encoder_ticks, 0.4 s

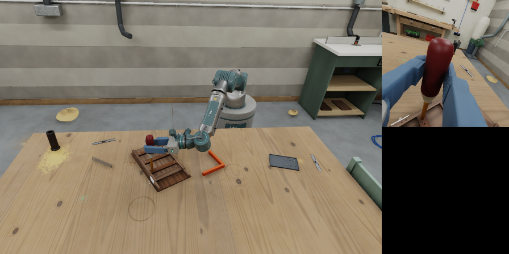R joints 26 63 55 -88 74 -63, 631 -562 943, -22 -96 -17, -98 22 0, 32. Torso joints 55. Base. Camera 1542 -480 1654, -82 10 -56, 10 99 3
2348,2765,2677,1045,2888,1335,32,55,0,0,2048

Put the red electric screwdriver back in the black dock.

2350,2763,2677,1050,2883,1333,22,54,0,0,2048
